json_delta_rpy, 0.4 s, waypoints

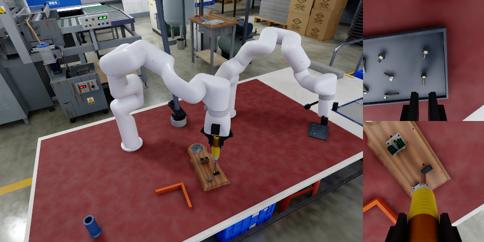R 484 -23 233, 0 -1 -100, 65 76 0, 34. L 461 736 53, 20 10 -97, -46 89 0, 10. Camera 1057 -404 858, -74 30 -60, 41 91 -6

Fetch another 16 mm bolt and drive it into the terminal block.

{"right": {"position": {"x": -1.6, "y": 0.3, "z": -1.8}, "grip": 0.23}, "left": {"position": {"x": 0.7, "y": 0.5, "z": -17.0}, "rotation": {"roll": -0.2, "pitch": 0.1, "yaw": -0.6}}}
